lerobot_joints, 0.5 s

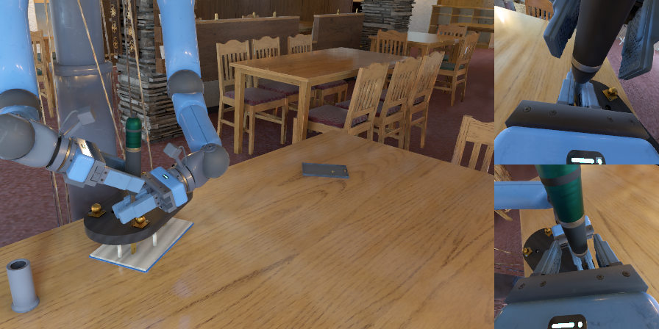R joints 12 12 92 63 -102 103, 521 -111 212, 10 87 -49, 99 -14 -6, 62. L joints -18 18 61 76 -68 90, 522 -134 140, 4 -96 -28, -99 -7 8, 14. Torso joints 724. Base. Camera 1291 -403 573, -74 55 -38, 58 81 3
{"right_j1.pos": 12.0, "right_j2.pos": 12.2, "right_j3.pos": 91.6, "right_j4.pos": 62.6, "right_j5.pos": -101.6, "right_j6.pos": 103.4, "right_grip.pos": 65, "left_j1.pos": -17.6, "left_j2.pos": 18.3, "left_j3.pos": 61.3, "left_j4.pos": 76.0, "left_j5.pos": -68.0, "left_j6.pos": 89.9, "left_grip.pos": 15, "t1.pos": 724.4, "forward.pos": 0.0, "left.pos": 0.0, "turn_left.pos": 0.0}

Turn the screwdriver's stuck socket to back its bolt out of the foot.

{"right_j1.pos": 12.0, "right_j2.pos": 12.3, "right_j3.pos": 91.5, "right_j4.pos": 62.6, "right_j5.pos": -101.6, "right_j6.pos": 103.4, "right_grip.pos": 65, "left_j1.pos": -19.5, "left_j2.pos": 12.3, "left_j3.pos": 69.7, "left_j4.pos": 75.1, "left_j5.pos": -56.5, "left_j6.pos": 96.2, "left_grip.pos": 0, "t1.pos": 724.4, "forward.pos": 0.0, "left.pos": 0.0, "turn_left.pos": 0.0}
